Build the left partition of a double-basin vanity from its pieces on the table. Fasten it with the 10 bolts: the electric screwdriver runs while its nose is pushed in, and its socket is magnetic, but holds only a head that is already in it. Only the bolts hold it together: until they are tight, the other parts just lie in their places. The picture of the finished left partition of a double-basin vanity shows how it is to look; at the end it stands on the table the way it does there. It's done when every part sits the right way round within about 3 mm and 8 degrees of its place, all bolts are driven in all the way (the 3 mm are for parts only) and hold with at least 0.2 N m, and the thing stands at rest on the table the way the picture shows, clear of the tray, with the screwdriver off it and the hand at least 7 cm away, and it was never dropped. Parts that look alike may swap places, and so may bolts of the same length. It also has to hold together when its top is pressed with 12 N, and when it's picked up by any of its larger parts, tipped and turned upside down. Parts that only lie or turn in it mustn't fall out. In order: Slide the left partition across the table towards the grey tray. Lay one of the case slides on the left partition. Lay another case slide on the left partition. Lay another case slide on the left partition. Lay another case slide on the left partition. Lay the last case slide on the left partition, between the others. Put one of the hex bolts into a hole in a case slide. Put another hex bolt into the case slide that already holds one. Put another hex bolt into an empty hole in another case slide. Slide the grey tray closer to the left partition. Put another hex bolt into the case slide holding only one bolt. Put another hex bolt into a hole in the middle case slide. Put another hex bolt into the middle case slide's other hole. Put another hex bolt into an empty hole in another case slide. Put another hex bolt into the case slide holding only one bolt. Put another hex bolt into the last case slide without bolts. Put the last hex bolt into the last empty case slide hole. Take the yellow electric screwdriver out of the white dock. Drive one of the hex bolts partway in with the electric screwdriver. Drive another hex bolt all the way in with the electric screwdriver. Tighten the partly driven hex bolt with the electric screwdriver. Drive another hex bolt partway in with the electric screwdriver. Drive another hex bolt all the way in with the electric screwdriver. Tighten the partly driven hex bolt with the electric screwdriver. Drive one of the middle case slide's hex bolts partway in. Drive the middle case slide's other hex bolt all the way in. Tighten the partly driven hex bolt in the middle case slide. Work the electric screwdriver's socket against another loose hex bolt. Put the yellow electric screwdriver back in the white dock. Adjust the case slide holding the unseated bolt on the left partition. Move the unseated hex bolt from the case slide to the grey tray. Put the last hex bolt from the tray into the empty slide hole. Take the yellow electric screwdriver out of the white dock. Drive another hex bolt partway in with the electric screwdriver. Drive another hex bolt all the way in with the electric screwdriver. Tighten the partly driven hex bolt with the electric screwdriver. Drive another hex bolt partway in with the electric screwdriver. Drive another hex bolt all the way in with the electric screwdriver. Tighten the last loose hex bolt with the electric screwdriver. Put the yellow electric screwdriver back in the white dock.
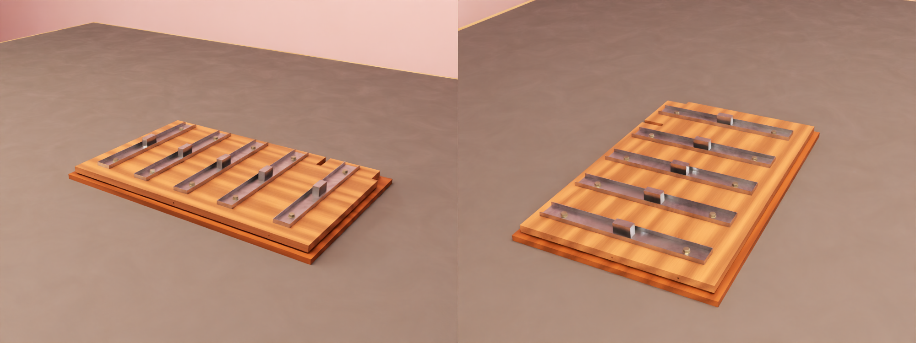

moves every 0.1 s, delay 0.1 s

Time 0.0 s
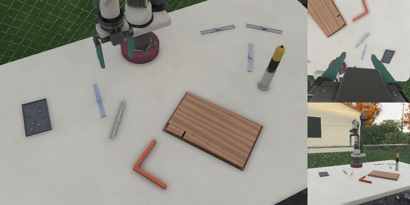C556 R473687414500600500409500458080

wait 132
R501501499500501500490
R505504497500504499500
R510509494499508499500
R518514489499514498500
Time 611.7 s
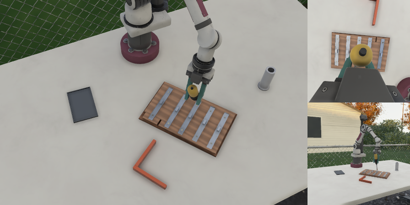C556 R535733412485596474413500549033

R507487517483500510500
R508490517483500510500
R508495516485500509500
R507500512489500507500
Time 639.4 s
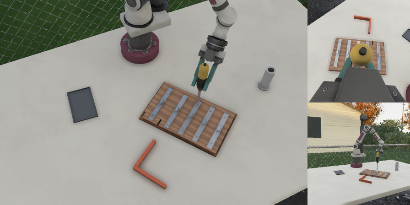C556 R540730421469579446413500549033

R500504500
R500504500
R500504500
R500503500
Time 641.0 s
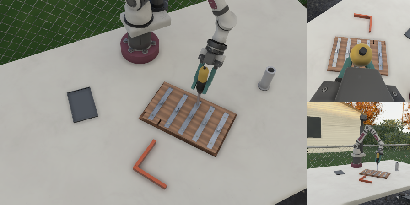C556 R540735421469578446413499549033

hold
R500502500
hold
hold
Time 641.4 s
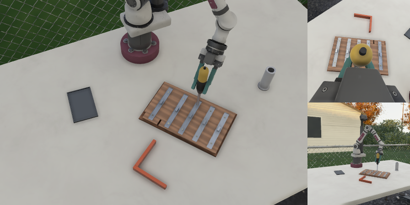C556 R540735421469578446413499549033

hold
R501501500500499500500
R501498501500497500500
R501496501500497500500
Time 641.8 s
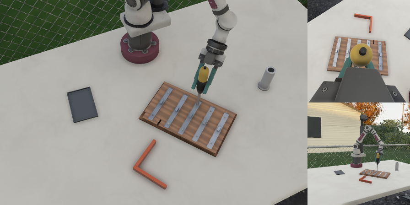C556 R541734421470578445412499547033

R501497500500498500500
R500496500
R500496500
R500497500
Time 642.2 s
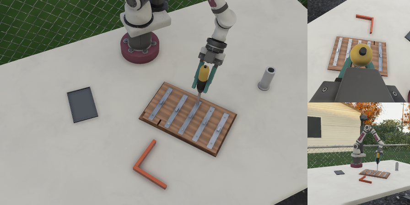C556 R541733421471578444411499546033

hold
R500497500
R500496501
R500493501
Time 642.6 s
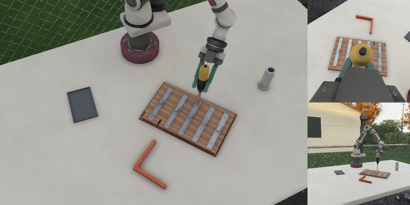C556 R541732421471578444411499546033

R500491500
R501489501
R501490504
R501492504
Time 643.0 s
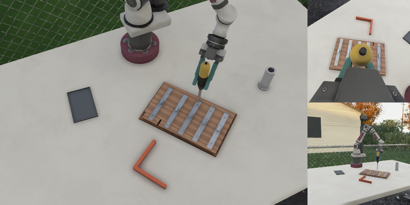C556 R541728422471578445411499546033

R501496502
hold
hold
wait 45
R499499498
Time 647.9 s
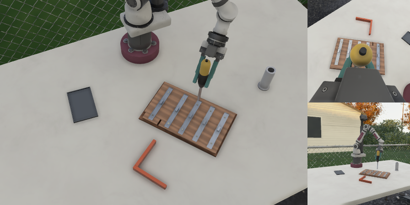C556 R541727423471578444411499546033

R495498493
R490497485
R485498474500501499500
R481499466
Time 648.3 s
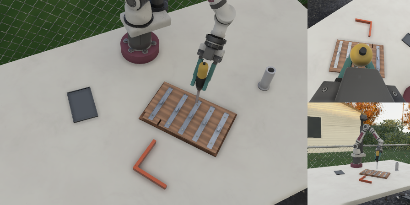C556 R537727416471578445411500546033

R479501461499502500500
R478503461
R479505465499501500500
R483505472
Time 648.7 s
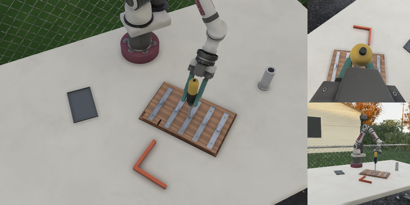C556 R529728401470579446412500548033

R488504480499501500500
R493501488
R497500495
hold
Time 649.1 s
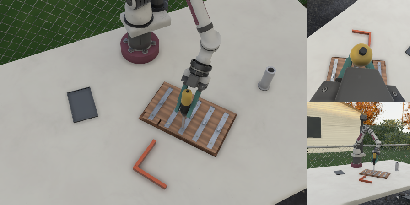C556 R524730394469578446413500549033

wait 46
R500500500
R501501501
R501503501
R501504501
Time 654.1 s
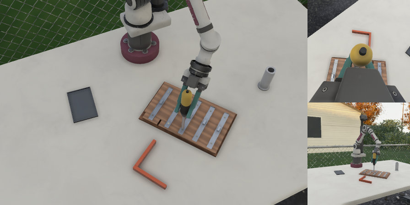C556 R525731394469578446413500549033

R500505500
R500504500
R500502500
R500501500
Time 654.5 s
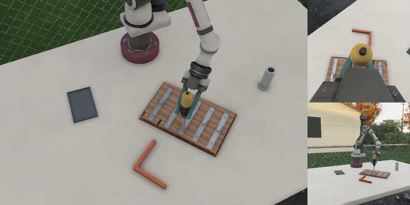C556 R525733394469578446413500549033

hold
R499500499
hold
R499500498
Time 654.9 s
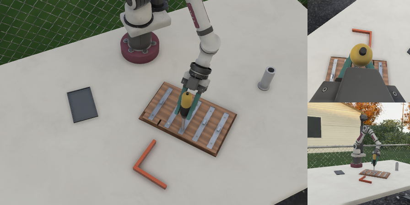C556 R524733393469578446413500549033

R499499497501500500500
R498500495503500499500
R498501493506500497500
R497501492508500495500
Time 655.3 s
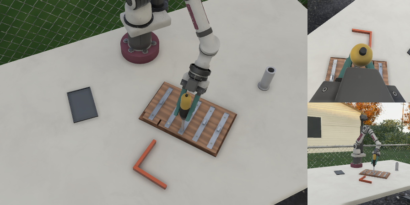C556 R524734392470580449413499549033

R496501492508500495500
R495502492507500495500
R495503492507500496500
R496503492508500496500
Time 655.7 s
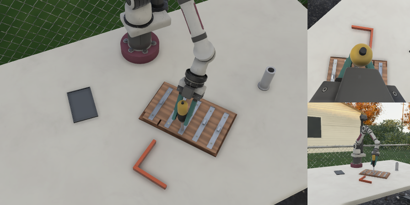C556 R522735389476587458413500550033

R496503492507500495500
R496503492507500495500
R496503493507499496500
R496504493508500496500
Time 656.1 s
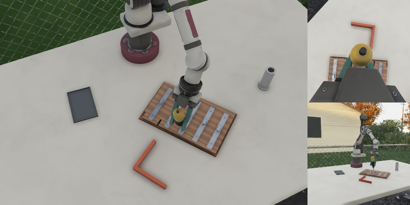C556 R520737385482594470413500549033

R496504493508500495500
R496505494506500495500
R496504495505500496500
R498503496505500497500
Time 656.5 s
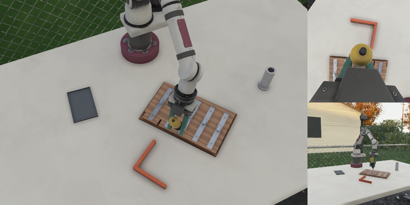C556 R519739382488597480413500549033

R498503497504500498500
hold
hold
hold
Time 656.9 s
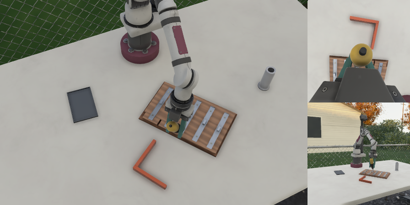C556 R518740381492599486413500549033

R500499500
hold
hold
hold
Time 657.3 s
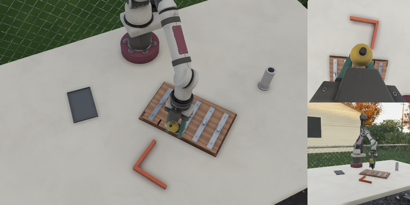C556 R518740381491599485413500549033

hold
hold
hold
hold
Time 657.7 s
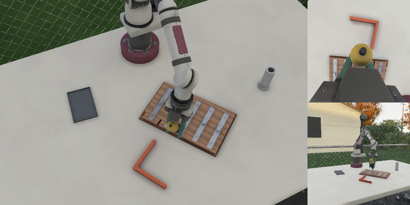C556 R518740381491599485413500549033

hold
hold
hold
hold
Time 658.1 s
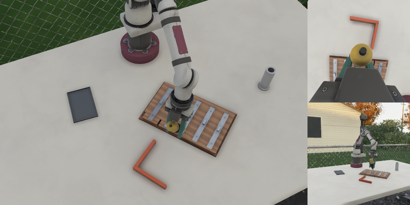C556 R518740381491599485413500549033

hold
hold
hold
hold
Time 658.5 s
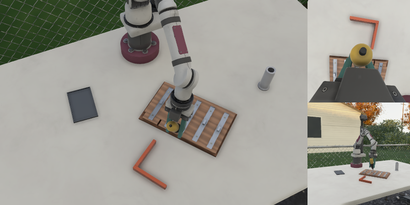C556 R518740381491599485413500549033

hold
hold
hold
hold
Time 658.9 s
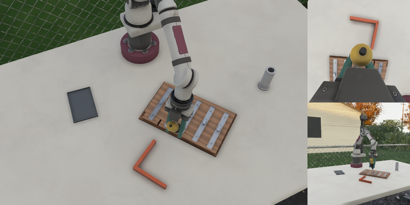C556 R518740381491599485413500549033

hold
hold
hold
hold
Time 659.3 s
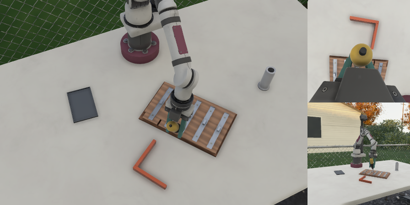C556 R518740381491599485413500549033

hold
hold
hold
hold
